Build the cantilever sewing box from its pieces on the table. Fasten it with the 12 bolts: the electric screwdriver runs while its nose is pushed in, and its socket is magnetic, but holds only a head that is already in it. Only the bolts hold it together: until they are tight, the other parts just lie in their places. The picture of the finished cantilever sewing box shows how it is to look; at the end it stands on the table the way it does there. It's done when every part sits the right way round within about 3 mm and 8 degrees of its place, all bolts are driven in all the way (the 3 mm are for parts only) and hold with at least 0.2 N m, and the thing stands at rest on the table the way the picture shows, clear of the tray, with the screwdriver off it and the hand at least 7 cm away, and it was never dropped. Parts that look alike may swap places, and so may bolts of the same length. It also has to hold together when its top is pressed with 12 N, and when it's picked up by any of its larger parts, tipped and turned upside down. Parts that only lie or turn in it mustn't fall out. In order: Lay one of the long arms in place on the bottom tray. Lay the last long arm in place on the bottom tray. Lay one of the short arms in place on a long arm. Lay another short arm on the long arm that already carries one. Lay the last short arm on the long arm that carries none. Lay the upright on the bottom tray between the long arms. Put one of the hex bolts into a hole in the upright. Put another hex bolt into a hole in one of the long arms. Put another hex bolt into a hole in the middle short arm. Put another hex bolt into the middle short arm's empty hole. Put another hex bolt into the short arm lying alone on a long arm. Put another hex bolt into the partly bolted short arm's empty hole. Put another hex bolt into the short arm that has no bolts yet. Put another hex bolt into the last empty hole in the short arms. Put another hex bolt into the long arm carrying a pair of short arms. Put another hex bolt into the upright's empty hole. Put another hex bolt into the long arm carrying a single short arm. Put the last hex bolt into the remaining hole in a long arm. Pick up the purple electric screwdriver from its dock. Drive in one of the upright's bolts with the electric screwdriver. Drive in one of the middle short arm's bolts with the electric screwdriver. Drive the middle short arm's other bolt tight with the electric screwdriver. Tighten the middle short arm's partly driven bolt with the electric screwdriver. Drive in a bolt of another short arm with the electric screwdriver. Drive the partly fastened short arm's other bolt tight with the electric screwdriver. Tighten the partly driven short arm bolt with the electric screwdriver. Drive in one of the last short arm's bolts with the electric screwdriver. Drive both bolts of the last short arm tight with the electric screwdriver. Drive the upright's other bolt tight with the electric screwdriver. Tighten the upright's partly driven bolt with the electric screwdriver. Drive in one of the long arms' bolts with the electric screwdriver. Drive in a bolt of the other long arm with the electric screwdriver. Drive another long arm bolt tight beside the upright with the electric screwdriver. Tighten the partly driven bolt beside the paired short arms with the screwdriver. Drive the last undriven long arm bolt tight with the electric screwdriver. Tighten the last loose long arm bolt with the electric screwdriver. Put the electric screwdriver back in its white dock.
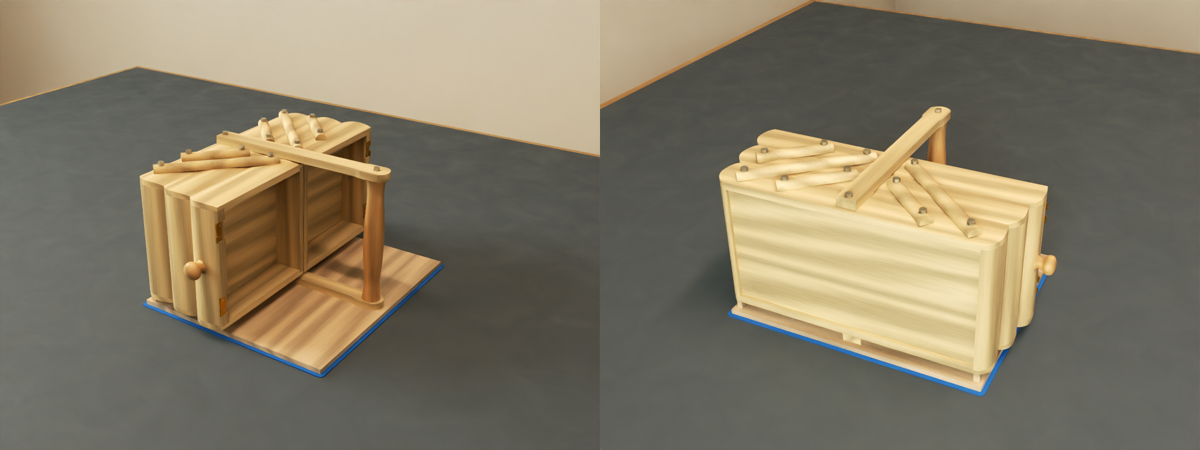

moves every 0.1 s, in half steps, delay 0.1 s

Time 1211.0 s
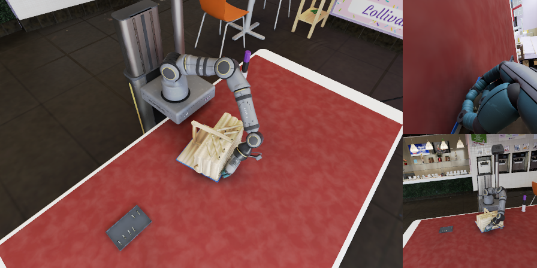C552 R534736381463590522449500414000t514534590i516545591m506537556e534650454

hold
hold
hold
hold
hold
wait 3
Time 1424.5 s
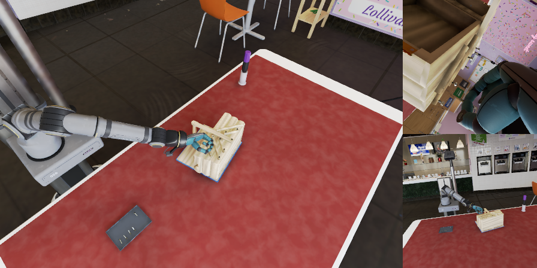C552 R518689379579534450553500585000t515534590i516544591m505536558e397638370

R500520500
R502524500
R500522498
R500518498
R498514500
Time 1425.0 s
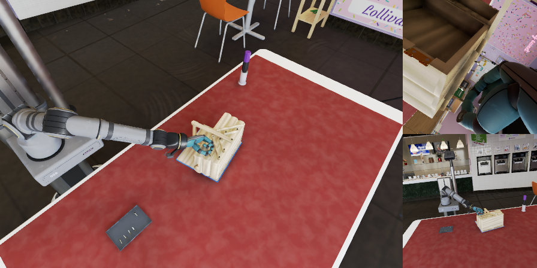C552 R519693380579534450553500585000t515534590i516544591m505536558e398640369

hold
R498502500
hold
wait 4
Rt499501499
hold
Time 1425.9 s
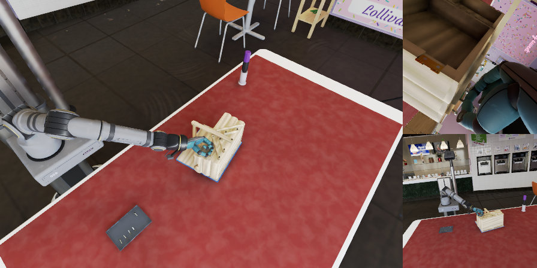C552 R519695380579534450553500585000t515534590i516544591m505536558e399641369

hold
R499498498t500501500
hold
hold
hold
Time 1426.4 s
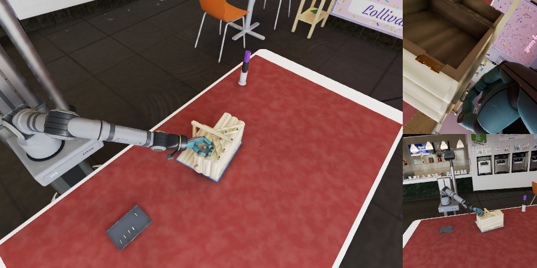C552 R519695380579534450553500585000t514534590i516544591m505536558e399641369

hold
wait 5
R496496499
hold
hold
hold
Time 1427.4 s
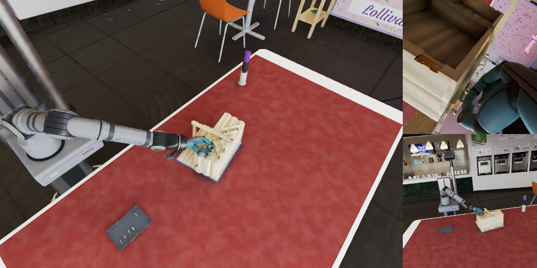C552 R518695380579534450553500585000t514534590i516544591m505536558e399641369

hold
hold
hold
R500500498
R500502498
R500504500
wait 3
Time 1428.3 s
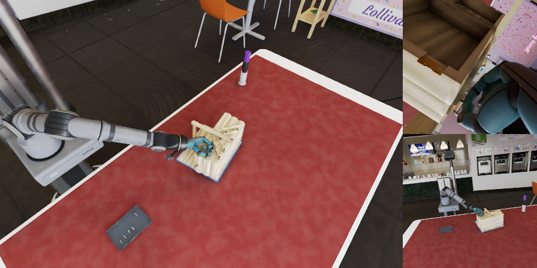C552 R519696380579534450553500585000t514534590i516544591m505536558e399642369

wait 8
R499500498
R499502498
hold
hold
Rt501501499
hold
Rt501501500
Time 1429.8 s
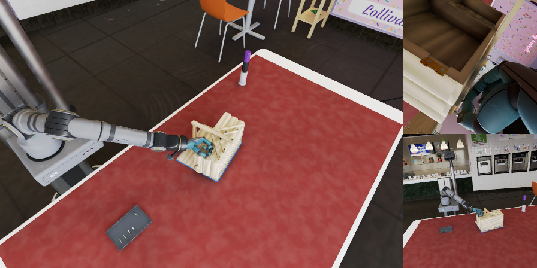C552 R519696380579534450553500585000t514534590i516544591m505536558e399642369

hold
hold
hold
hold
hold
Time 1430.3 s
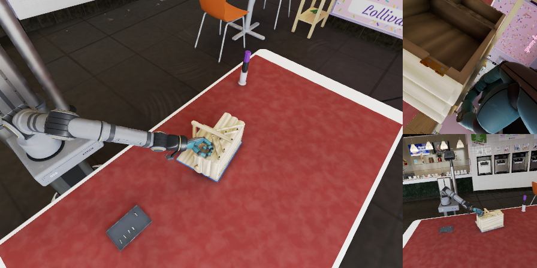C552 R519696380579534450553500585000t515534590i516544591m505536558e399642369

hold
hold
hold
hold
hold
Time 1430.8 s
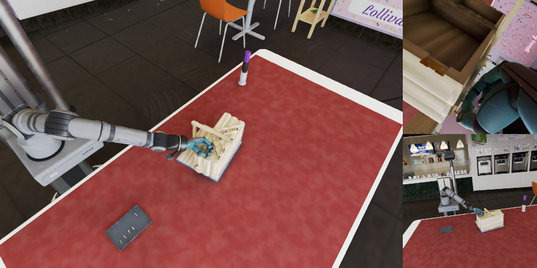C552 R519696380579534450553500585000t515534590i516544591m505536558e399642369

hold
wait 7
Rt500501499
hold
hold
hold
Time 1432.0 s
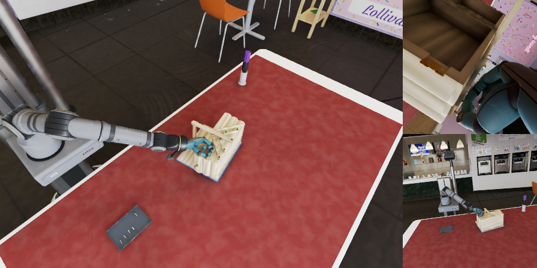C552 R519696380579534450553500585000t515534590i516544591m505536558e399642369

Ri500499500
hold
hold
Ri500499499
hold
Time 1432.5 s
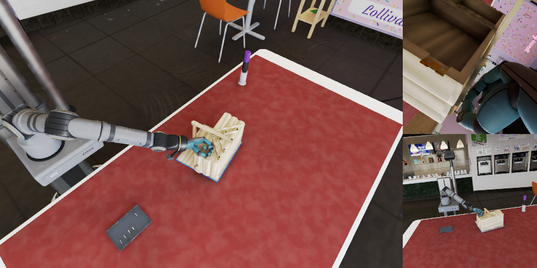C552 R519696380579534450553500585000t515534590i516544592m505536558e399642369

hold
hold
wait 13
Ri500499500
Rt500499500i500501500
hold
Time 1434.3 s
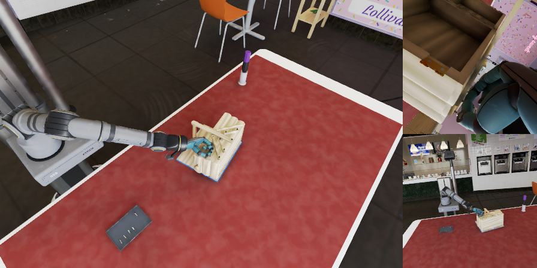C552 R519696380579534450553500585000t515534590i516544591m505537558e399642369

Rt500498500i500502500
Rt500496500i499505500m500500502
Ri499505500
Rt500497500
Rm500500502
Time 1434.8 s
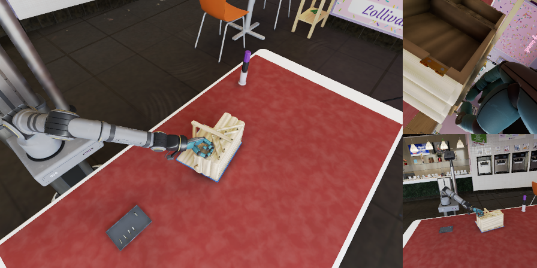C552 R519696380579534450553500585000t515530590i515549591m505536559e399642369

hold
Rm500500502
Rm500500502
hold
hold
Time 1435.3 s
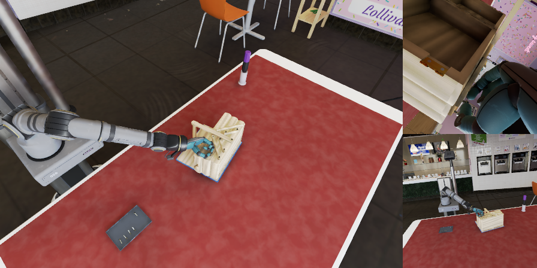C552 R519696380579534450553500585002t515529590i515550591m505536561e399642369

hold
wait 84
R491494502
R484488507
R477468511
R475450510
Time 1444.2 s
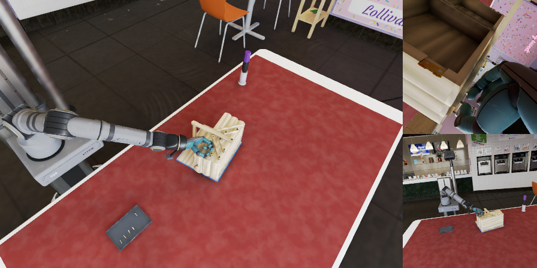C552 R518695380580534450553500585002t515529590i515550591m505536562e398640369

R463444491500504500500
R445456464500508500500i500499500
R426478439500512500500t500501500e446444477
R415500426500514500500m500500498
R410516421502516500500t500502500i500499500
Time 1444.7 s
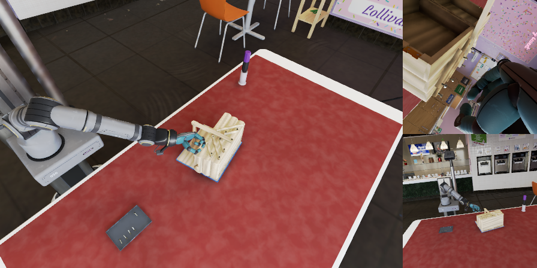C552 R508686376578534447556500583002t515529590i515550591m505536562e390628369

R409528423501514502500m500500497
R411532423506514510500i500499500e447476471
R413536424512512519500m500500498
R413538424518512529500t500501500i500499500
R415538424523512534500
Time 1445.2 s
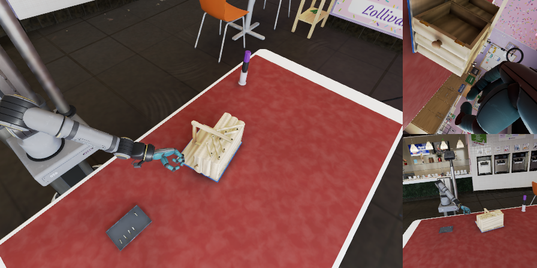C552 R487692359570540440565501576000t515531590i515549591m505536559e378621362

R418540423526512537500t500500501m500500504
R418542419530512540500
R419544417533510543500
R419544417536510546500
R418546419538510548500e448550432
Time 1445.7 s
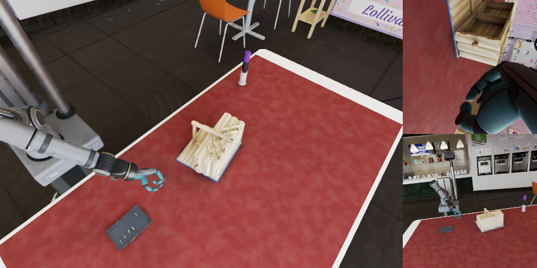C552 R468702342548569446571506571000t515531591i515548591m505536562e364621352

R420548419540510549500
R422550422544508549500
R423552424545508552500
R427556427547506552500
R432560430549504555500
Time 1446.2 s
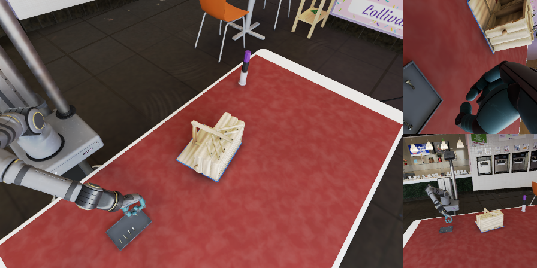C552 R449714324514594470573511568000t515531591i515548591m505536562e357634338

R442562441546502550500
R454558452541500545500
R469550468531500536500
R482542481521500525500
R490528491511500515500
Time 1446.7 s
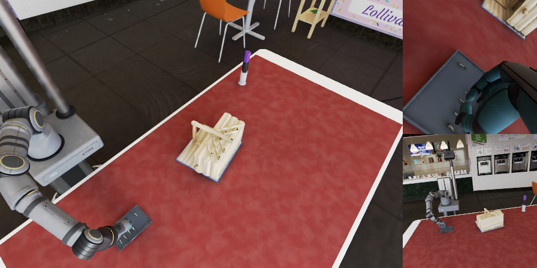C552 R435728313478597503569513571000t515531591i515548591m505536562e369655334

R495514497
hold
hold
hold
hold
hold
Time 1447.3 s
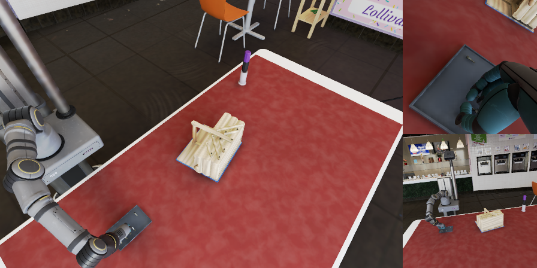C552 R433731312471595508569515571000t515531591i515548591m505536562e373662336

B503504500
B510514500
B518524500
B520528501
B515521501
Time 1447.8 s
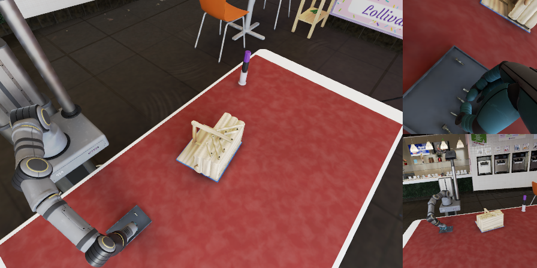C552 R442731313471595508569515571000t515531591i515548591m505536562e380662337

hold
hold
hold
hold
hold
